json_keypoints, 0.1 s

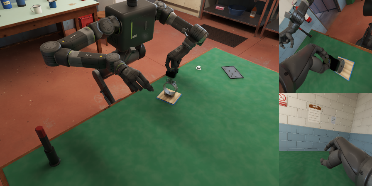R 531 -344 285, 74 30 -60, 67 -41 62, 20, tips 15 22 124, 15 71 125, 7 43 74, -10 41 66, -22 39 60. L 418 -51 205, 2 -3 -100, 41 91 -2, 17, tips 15 -32 124, 24 -63 125, 6 -64 125, -10 -42 60, -21 -40 54. Base. Camera 1007 -841 835, -57 52 -64, 67 74 0
{"right": {"points": [441.7, -380.9, 356.1, 517.7, -336.2, 272.3, 544.3, -352.6, 297.1], "thumb": [15.0, 22.4, 123.8], "index": [15.3, 71.2, 125.2], "middle": [6.5, 43.3, 73.7], "ring": [-10.0, 40.6, 65.9], "little": [-21.6, 39.2, 59.8]}, "left": {"points": [416.2, -47.9, 325.2, 425.8, -34.5, 205.0, 410.7, -67.9, 205.6], "thumb": [15.4, -32.0, 123.6], "index": [23.9, -63.4, 124.9], "middle": [6.2, -63.9, 125.0], "ring": [-9.9, -41.7, 59.7], "little": [-21.4, -40.1, 54.0]}, "base": [0.0, 0.0, 0.000]}

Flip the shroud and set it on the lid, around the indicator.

{"right": {"points": [441.7, -380.8, 356.2, 517.6, -336.0, 272.3, 544.3, -352.5, 297.3], "thumb": [15.1, 22.1, 123.8], "index": [15.3, 71.0, 125.2], "middle": [6.5, 43.6, 73.5], "ring": [-10.0, 41.1, 65.1], "little": [-21.5, 39.7, 59.3]}, "left": {"points": [416.3, -47.8, 325.2, 426.3, -33.5, 204.9, 410.4, -68.7, 205.6], "thumb": [15.4, -30.9, 123.6], "index": [23.9, -64.4, 124.9], "middle": [6.2, -64.9, 125.0], "ring": [-10.0, -40.9, 60.2], "little": [-21.3, -40.1, 53.9]}, "base": [-0.1, -0.1, 0.000]}
